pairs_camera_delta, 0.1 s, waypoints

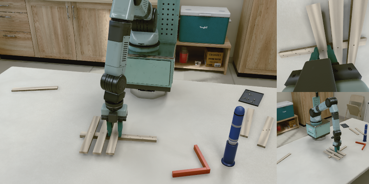R -93 162 1074, -2 88 48, -100 -6 7, 30. Camera 682, 1 -88 -47

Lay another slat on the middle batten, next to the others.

position x=+0 y=+2 z=+1 rotation rx=-0.1 ry=-0.5 rz=-0.3 grip=-30
